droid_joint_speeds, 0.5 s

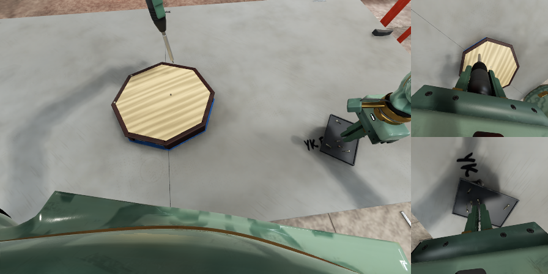R joints 115 71 -125 113 107 -79 142, 442 -370 39, 0 1 -100, 98 21 0, 6. L joints 120 28 -103 68 -104 108 -46, 619 192 242, -1 -10 -100, -75 -65 7, 36. Torso joints 233. Base. Camera 173 8 485, 43 6 -90, 14 -99 0

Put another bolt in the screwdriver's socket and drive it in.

[0.00, 0.00, 0.00, 0.00, 0.00, -0.01, 0.01, 0.93, -0.04, -0.11, -0.15, -0.35, -0.07, 0.04, -0.27, 0.87, 0.000, 0.000, 0.000, 0.000]
